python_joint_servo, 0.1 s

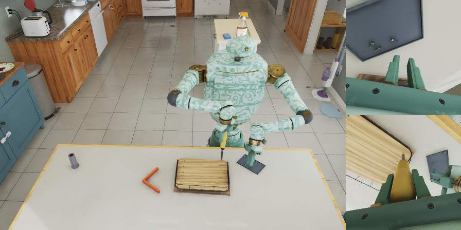R joints 99 28 -91 105 126 -109 67, 451 -88 238, 0 0 -100, -71 70 0, 34. L joints 64 33 -90 111 57 -85 40, 465 80 55, 43 -15 -89, 86 37 35, 16. Torso joints 321. Base. Camera 1642 -248 1305, -79 -8 -60, -7 100 -4
right.servo_j([1.731, 0.487, -1.583, 1.832, 2.200, -1.901, 1.168])
right.gripper.move(0.034)
left.servo_j([1.123, 0.573, -1.563, 1.938, 0.999, -1.485, 0.695])
left.gripper.move(0.016)
torso.move(0.321)
base.move(0.000, 0.000, 0.000)

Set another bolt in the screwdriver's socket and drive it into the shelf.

right.servo_j([1.733, 0.487, -1.582, 1.833, 2.204, -1.903, 1.169])
right.gripper.move(0.000)
left.servo_j([1.045, 0.576, -1.477, 1.935, 1.006, -1.527, 1.018])
left.gripper.move(0.011)
